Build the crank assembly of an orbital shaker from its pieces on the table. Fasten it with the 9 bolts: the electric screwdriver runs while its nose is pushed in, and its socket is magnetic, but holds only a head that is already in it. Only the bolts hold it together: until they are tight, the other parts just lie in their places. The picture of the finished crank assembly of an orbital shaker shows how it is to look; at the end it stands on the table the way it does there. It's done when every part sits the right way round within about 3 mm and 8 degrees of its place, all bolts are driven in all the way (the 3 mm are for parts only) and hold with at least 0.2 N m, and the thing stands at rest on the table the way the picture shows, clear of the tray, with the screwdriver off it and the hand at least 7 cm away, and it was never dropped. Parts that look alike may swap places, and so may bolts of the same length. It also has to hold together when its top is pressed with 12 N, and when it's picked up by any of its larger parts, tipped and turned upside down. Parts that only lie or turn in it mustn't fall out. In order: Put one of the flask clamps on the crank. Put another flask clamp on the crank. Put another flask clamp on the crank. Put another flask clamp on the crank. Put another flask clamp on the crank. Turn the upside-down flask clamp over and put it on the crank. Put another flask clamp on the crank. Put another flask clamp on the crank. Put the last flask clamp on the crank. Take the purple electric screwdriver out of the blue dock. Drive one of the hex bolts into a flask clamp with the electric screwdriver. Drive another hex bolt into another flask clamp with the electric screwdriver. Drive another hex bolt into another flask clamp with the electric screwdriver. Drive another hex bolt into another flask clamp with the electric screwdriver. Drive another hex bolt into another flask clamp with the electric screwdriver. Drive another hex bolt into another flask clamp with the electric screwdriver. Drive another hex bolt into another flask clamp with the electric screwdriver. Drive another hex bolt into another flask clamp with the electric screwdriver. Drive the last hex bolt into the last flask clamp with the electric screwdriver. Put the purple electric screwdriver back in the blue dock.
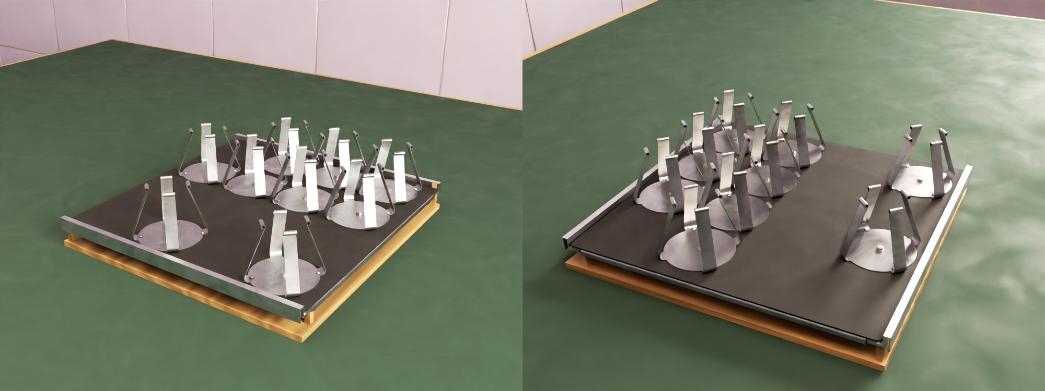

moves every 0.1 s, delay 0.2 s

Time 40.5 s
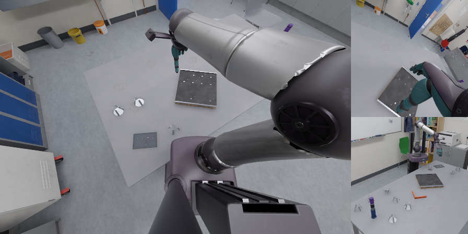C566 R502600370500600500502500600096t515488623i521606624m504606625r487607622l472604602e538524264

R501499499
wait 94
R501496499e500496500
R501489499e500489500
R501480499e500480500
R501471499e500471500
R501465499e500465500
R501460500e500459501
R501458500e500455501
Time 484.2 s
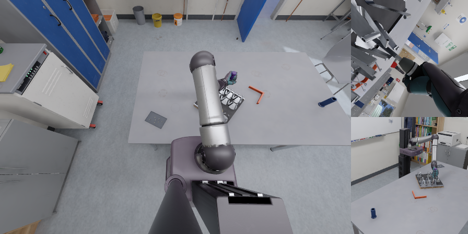C566 R617669402600507497503510599000t535564603i520537570m505535569r491531565l478530563e527585346

R501503499l500510487
hold
R501502499
Rm501508488
hold
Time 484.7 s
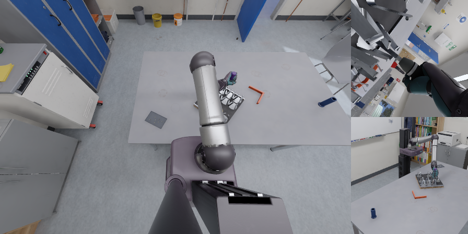C566 R617670402600508497503510599000t535564603i520537570m505535569r491531565l478530563e527586347

hold
R501503499
hold
R501502499
hold
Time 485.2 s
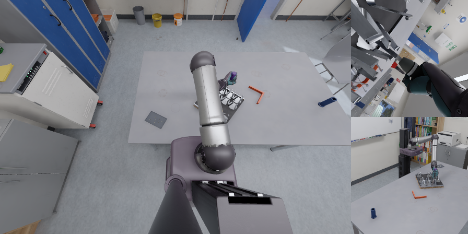C566 R618670402600508497502510599000t535564603i520537570m506535569r491531565l478530563e527586347

R500502499
hold
Rm500508488
hold
hold
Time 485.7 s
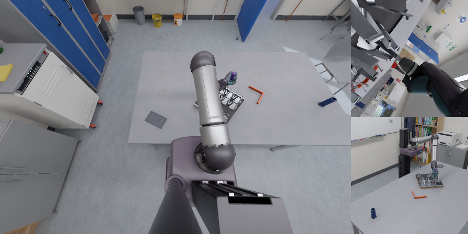C566 R618670402600508497502510599000t535564603i520537570m506535569r491531565l478530563e527586347

R501503498
Rl501510487
hold
R500502499
hold
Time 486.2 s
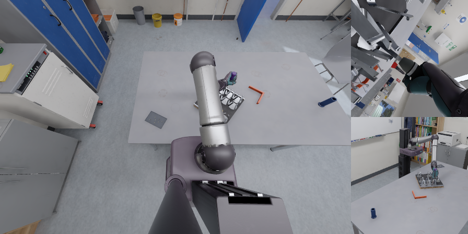C566 R618670402600508497502510599000t535564603i520537570m506535569r491531565l478530563e527586347

R500502499m499508488
hold
Rl500510487
R501503499
hold
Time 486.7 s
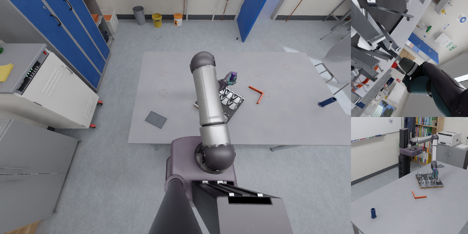C566 R618670402600508497502510599000t535564603i520537570m505535569r491531565l479530563e527586347

hold
Rm500508488
hold
hold
Rl500509486
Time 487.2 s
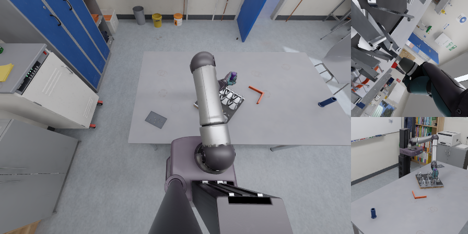C566 R618671402600508497502510599000t535564603i520537570m505535569r491531565l479530563e527586347

Rt499502499m501507488r499510490
hold
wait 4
Ri502508487
Rl500509486e488513502
hold
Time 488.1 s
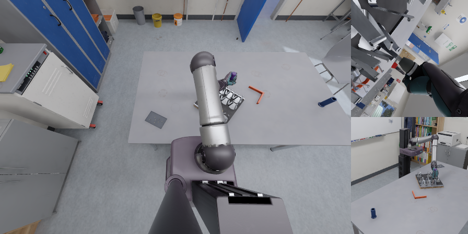C566 R618671402600508497502511599000t535564603i520536569m506536569r491531565l478530563e528586347

Rr498510490
Rm500507487
R500501499
R499499499i501508488
R499496498
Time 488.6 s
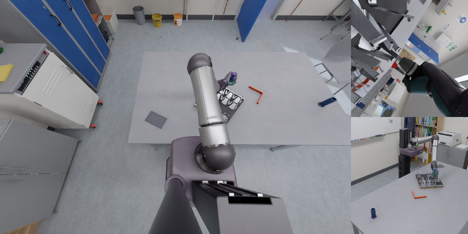C566 R618671402600508497502511599000t535563603i520536569m506536569r491531565l478530563e525588347

R498491498r499510490l500509486
R498488498
R499485499
R500484499
hold
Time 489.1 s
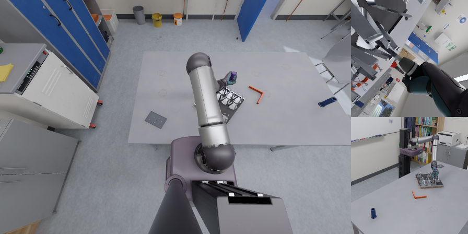C566 R617668401600507497503510599000t535564603i520537570m506535569r491531564l478530562e523587346

Ri501507487
hold
hold
hold
Rm499507488
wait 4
Rm500507488
hold
hold
hold
Rr499511491
hold
Ri501507486
hold
hold
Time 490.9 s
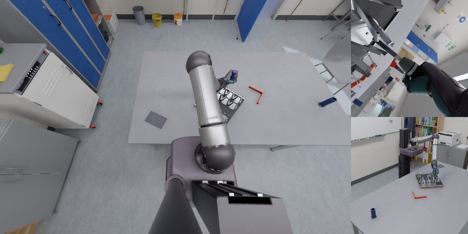C566 R617666401600507496503510599000t535564603i520537570m505535569r491531565l478530562e523585345

Rl501510486
hold
hold
Rm501507488
hold
hold
hold
Rl500510487
Rm500507488
hold
hold
hold
hold
Rm499507488
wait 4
Rl499510487
hold
hold
hold
Rm500507488
hold
Rl500510487
hold
hold
hold
Rr498510491
R500494499
R500487499
R500475499m501508488
R500462498
R495458498499498501500
R487460497497495502500
R473475495494491504500
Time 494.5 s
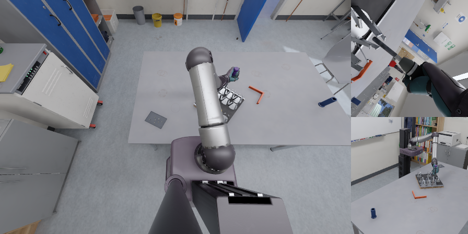C566 R617658401600507496503510599000t535564603i520537570m506536569r491531565l478530562e522580343

R460491494490486506500
R448505493488483507500
R442513493486481507500m500507488
R438516493486480506500i502507486e492477481
R437517492485480505500
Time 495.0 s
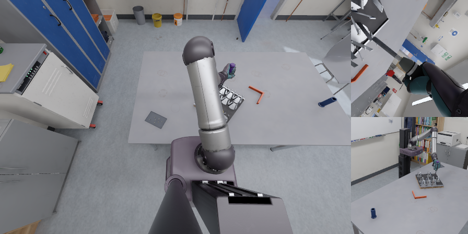C566 R603651401599513512486521597000t535564603i520537570m506536569r491531565l478530562e518565335

R436516491486481504500
R437515490486481503500
R437515490486482502500m499508488e489487483
R437516491486482502500r499511490
R437517492486483501500i501507486
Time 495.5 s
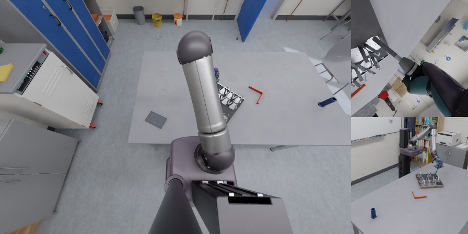C566 R577659399591522534459538583000t535564603i520537570m506535569r491531565l478530562e513557328

R439516491487483501500l501510487
R439516491487484500500
R439515489488484499500
R437516488487484498500e477500486
R436517487488484498500
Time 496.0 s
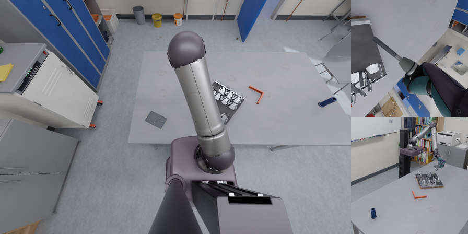C566 R551666396581530550442551563000t535564603i520537570m505536569r491531564l479530563e507554322

R436517486488484497500l500510487
R437517485489485497500r499511491
R438517484489485496500
R440516484489485496500i501507486m500507488e468510480
R441516483489485495500e468511478
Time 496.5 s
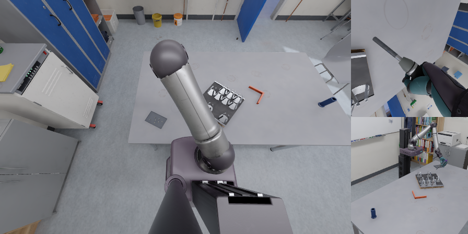C566 R525673392570535562433563540000t535564603i520537569m505536569r491531565l479530563e496555315

R442515483490485495500
R441516481490485494500r499510490
R439516481491486494500
R439516481491486493500
R439516481491486493500l499509486
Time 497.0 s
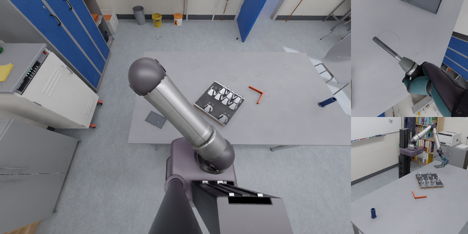C566 R500680386559540570433573516000t535564603i520536569m505536569r491531565l479530563e481560306

R439516479491485493500
R439516477492485493500
R439516475492485492500i501507487m501507488e467537453
R440516474493485491500e470539454
R442517474493486492500
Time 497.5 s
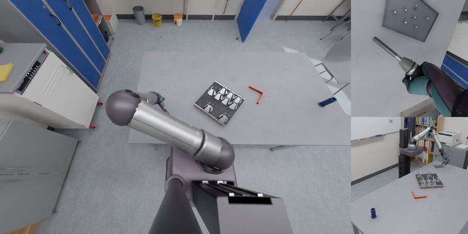C566 R475688379549542576440580494000t535564603i520536569m505536569r491531565l478530563e465572290

R445517474494486492500m500507488l500510487
R457518478495489493500
R471520482497492495500
R486518488498495497500i501508487r498510490
R496515493
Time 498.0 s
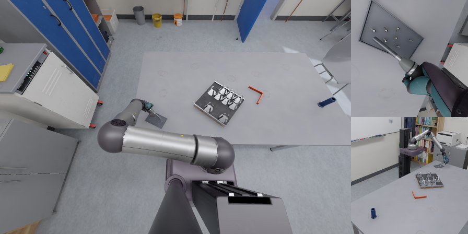C566 R452696370539544581453585477000t535564603i520536569m506536569r491531565l478530563e455587274

R500508496l500510486
R502504498
hold
Ri501508488
hold
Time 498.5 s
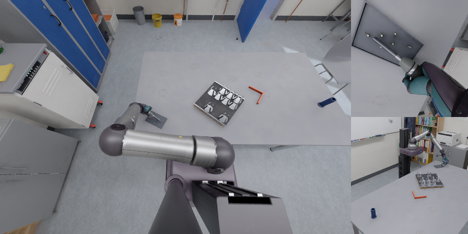C566 R450701367538544582455586475000t535564603i520536569m506536569r491531565l478530563e454592272

hold
Rr499510490
hold
Rm499507488
hold
hold
hold
hold
Rm500507487
hold
hold
hold
hold
hold
hold
hold
hold
Rm501507487
hold
hold
hold
Ri501508489m500507487
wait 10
Rm499507487
hold
hold
Rm500507487
Ri501508488
R503500498499499499500
R505502497498498499500r499511490
R506504497
R506504497
R506502496499499500500
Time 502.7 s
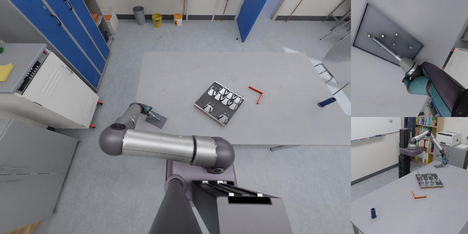C566 R451701367537544582456586474000t535564603i520537569m505536569r491531565l478530563e454592273

R507500496
R509499495
R510498494500500500500
R508498495
R505499496500500501500l501509485
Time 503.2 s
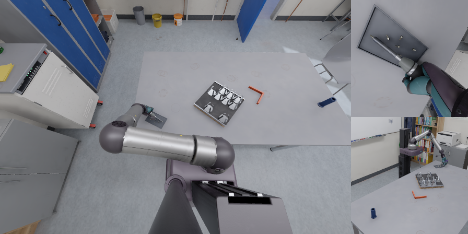C566 R453703366536544582457586472000t535564603i520537569m505536569r491531565l478530563e454590274

R504500497498499502500
R502501498496498504500
R501502498492495507500
R500502498489494509500
R500501497489494509500
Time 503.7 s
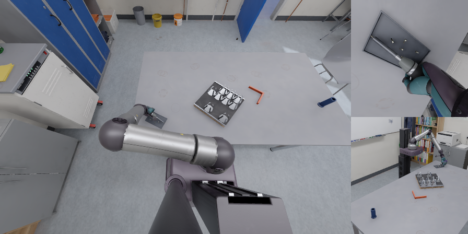C566 R455703365535546582456585471000t535564603i520537569m505536569r491531565l479530562e456587277

R499500497492494508500l500510486
R499498497
R499498498499498503500m501507487
R498496500504502498500
R497494503508505494500
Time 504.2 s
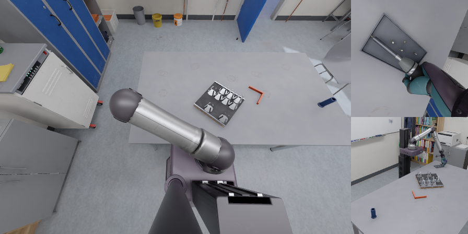C566 R454704364525559577451576458000t535564603i520537569m505536569r491531565l479530562e465575295

R495492504512506491500
R495491505512506491500
R496492503509504494500m500508488e480537451
hold
R500497500m499508489
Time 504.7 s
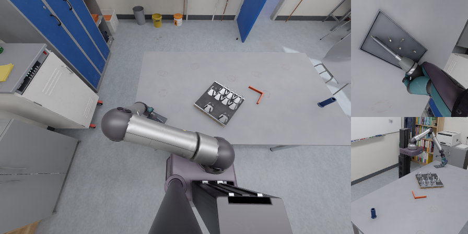C566 R453702365533549581455584468000t535564603i520537569m506535568r491531565l479530562e457585280

hold
hold
Rl500510487
hold
hold
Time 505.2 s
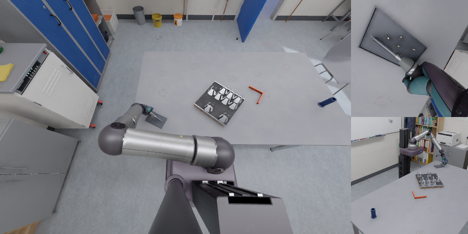C566 R452701366536544582457586473000t535564603i520537569m505535568r491531565l479530562e454590273

Rm500508489
R501498499499500500500
hold
Rm500508490
hold
Rr498510490
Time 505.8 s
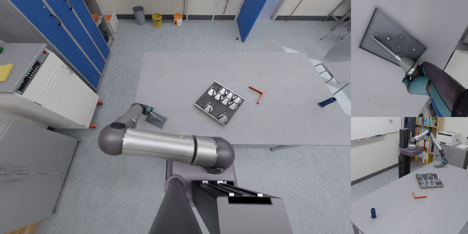C566 R452701366536544582457586473000t535564603i520537569m506535569r491531565l479530563e454590273

hold
hold
hold
Rr499510490
Rl499509486
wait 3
Rl500509486
hold
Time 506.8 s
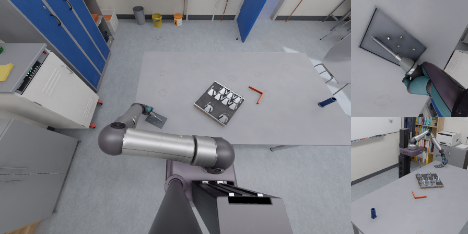C566 R452701366536544582457586473000t535564603i520537569m506536569r491531565l478530563e454590273

hold
hold
hold
Rm499507489
hold
hold
Rl501510486
hold
Rm500507488
hold
hold
hold
Rm500507488l500509486
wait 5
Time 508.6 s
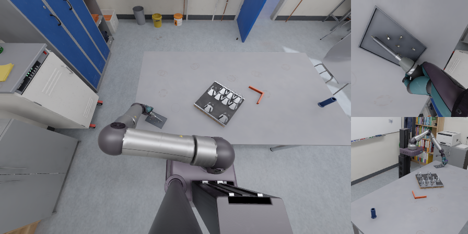C566 R452701366536544582457586473000t535564603i520537569m505536569r491531565l479530562e454590273

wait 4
Rm500507487
Rl500509486
R502493500
R505487501500501501500
R515478505501504502500
R527473509502507504500
R541471515503510506500
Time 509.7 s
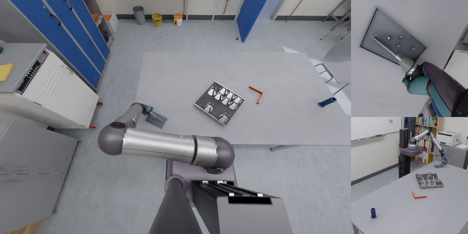C566 R453699366536544582457586473000t535564603i520537569m505535568r491531565l478530562e455588273

R551473518503512508500m500508489
R556475519504513508500
R556477518505514508500
R557478517506514508500
R558479516506514508500
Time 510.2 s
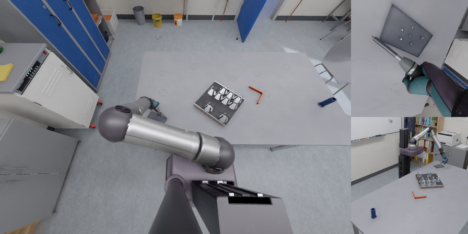C566 R468689372543544579447583483000t535564603i520537569m506535568r491531565l478530562e461574281

R561479516506514508500
R562479515506513507500
R562480514507514507500m500508490
R562480512507514507500e549474535
R563479512508514507500r499510489
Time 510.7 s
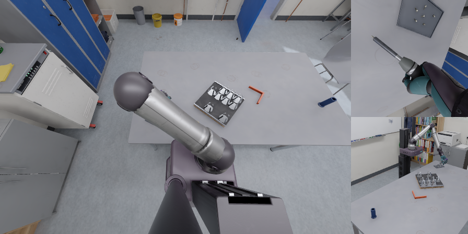C566 R492681378554542573437577502000t535564603i520537569m506535568r491531565l478530562e476560297

R564478512508514507500
R565478512509515506500
R564479512509515506500
R563480511509515505500r499510490
R563480510510515505500
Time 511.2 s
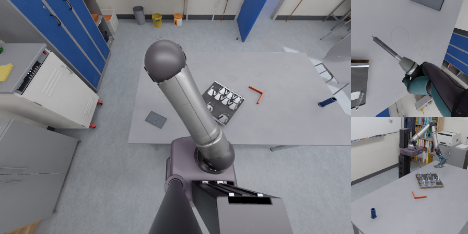C566 R518673383564539566432570524000t535564603i520537569m506535569r491531564l478530562e495551310

R563481508510515504500
R563482507510515504500e536494512
R564483506510515504500
R566483506511515503500
R567483506511515503500
